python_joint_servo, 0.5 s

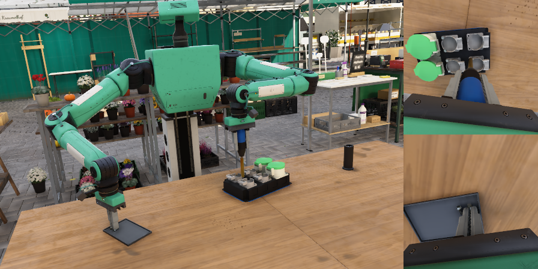R joints 46 57 -63 85 -112 76 87, 579 -438 15, 0 1 -100, -88 -48 -1, 3. L joints 76 32 -85 112 76 -92 79, 506 84 190, 2 1 -100, 0 -100 -1, 36. Torso joints 678. Base. Camera 1671 -445 600, -92 29 -27, 32 94 -7
right.servo_j([0.795, 0.989, -1.106, 1.483, -1.954, 1.323, 1.515])
right.gripper.move(0.003)
left.servo_j([1.321, 0.554, -1.492, 1.949, 1.330, -1.600, 1.384])
left.gripper.move(0.036)
torso.move(0.678)
base.move(0.000, 0.000, 0.000)

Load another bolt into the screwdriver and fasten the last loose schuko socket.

right.servo_j([0.795, 0.987, -1.107, 1.480, -1.952, 1.324, 1.513])
right.gripper.move(0.000)
left.servo_j([1.313, 0.558, -1.494, 1.944, 1.328, -1.591, 1.377])
left.gripper.move(0.000)
